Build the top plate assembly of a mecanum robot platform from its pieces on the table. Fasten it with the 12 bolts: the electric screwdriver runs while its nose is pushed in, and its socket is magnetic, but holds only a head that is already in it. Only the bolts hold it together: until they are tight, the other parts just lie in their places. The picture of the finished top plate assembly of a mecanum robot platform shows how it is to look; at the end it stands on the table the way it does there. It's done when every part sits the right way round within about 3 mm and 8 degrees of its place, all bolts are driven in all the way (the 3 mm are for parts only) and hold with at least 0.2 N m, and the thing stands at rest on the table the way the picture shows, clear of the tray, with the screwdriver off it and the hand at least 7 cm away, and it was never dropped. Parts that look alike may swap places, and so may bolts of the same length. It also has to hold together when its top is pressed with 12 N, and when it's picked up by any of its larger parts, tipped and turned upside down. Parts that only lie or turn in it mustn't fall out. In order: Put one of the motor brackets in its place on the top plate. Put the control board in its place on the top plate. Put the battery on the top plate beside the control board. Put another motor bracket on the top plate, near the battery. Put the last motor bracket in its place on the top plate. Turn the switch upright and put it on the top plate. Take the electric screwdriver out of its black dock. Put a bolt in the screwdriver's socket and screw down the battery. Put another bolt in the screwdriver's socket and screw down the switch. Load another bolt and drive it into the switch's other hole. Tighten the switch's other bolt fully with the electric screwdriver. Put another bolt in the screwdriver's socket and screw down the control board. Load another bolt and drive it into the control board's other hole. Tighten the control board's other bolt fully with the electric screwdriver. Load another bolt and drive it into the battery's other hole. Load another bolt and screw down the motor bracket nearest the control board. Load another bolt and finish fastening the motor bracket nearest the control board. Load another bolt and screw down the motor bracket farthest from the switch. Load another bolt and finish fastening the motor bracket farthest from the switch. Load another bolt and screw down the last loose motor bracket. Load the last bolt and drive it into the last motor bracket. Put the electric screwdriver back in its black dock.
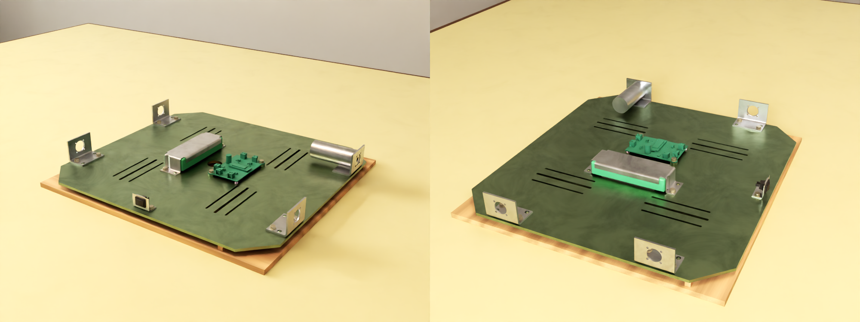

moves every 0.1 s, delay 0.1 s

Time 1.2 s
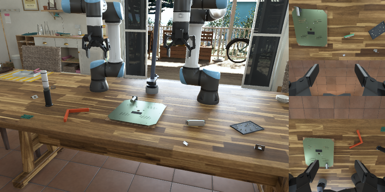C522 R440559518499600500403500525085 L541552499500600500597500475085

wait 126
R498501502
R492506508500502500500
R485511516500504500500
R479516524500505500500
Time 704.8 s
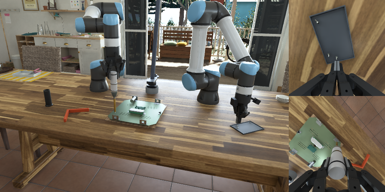C522 R460583516500600500412500453035 L625635497501600500513500401000

L499511500
L499513500
L500511500
L500508501
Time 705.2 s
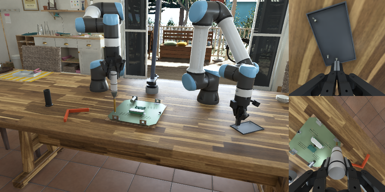C522 R460583516500600500412500453035 L625639497501600500513500401000

L500505500
L500504500
L500504500
hold
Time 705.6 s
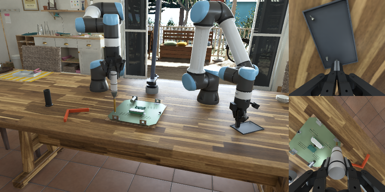C522 R460583516500600500412500453035 L625642497501600500513500401000

hold
hold
hold
hold
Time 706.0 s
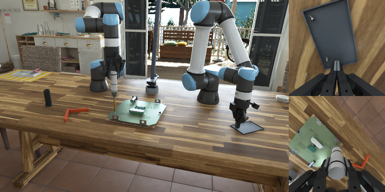C522 R460583516500600500412500453035 L625642497501600500513500401000

hold
L502502500
L505502501
L506502501
L506502501
L506502501
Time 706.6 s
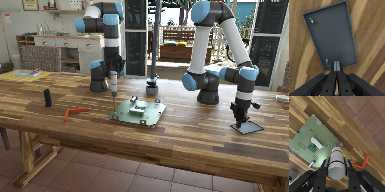C522 R460583516500600500412500453035 L627642497501600499513499401000

L506502501
L506502501
L505502501
L503502501
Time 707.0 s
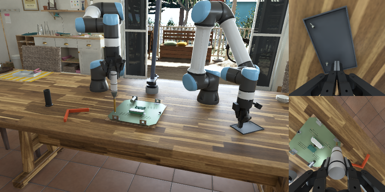C522 R460583516500600500412500453035 L629642497501600500513499401000

hold
L501501501
L501499501500500500514
L500495500500500500504
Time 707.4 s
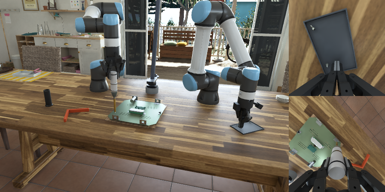C522 R460583516500600500412500453035 L630642498501600500513500401000

L498490499
L495490499
L493493500
L494496500500501500500
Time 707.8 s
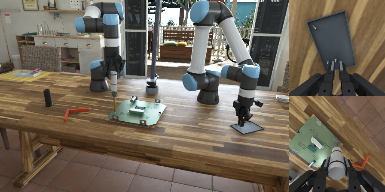C522 R460583516500600500412500453035 L629639497501600499513499401010

L495497500
L496498499
L497499499
hold
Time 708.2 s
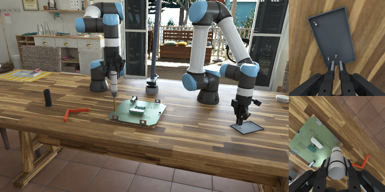C522 R460583516500600500412500453035 L627638497501600499512499401010

hold
hold
hold
hold
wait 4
